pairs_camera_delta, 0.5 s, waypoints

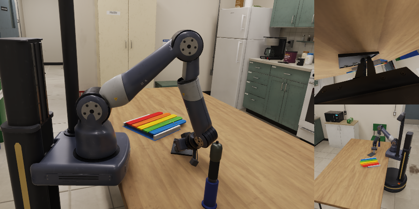R 94 197 1059, -38 36 85, -89 9 -44, 6. Base. Camera 522, 4 -95 -30

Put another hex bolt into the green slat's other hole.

position x=+0 y=-7 z=-2 rotation rx=-0.1 ry=-0.1 rz=+0.0 grip=-6 | base forward=+0 left=+0 turn_left=+0.0
